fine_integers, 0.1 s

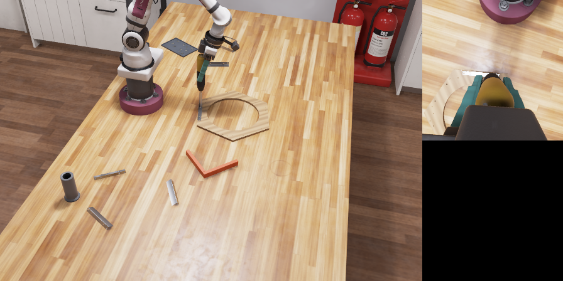R 233 21 157, -28 -7 -96, -21 98 -1, 31. Camera 603 -1361 1107, -17 73 -66, 97 25 2
23320,2124,15664,2973,-28321,563,3115

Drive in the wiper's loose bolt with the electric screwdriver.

23319,2122,15411,2971,-28337,550,32
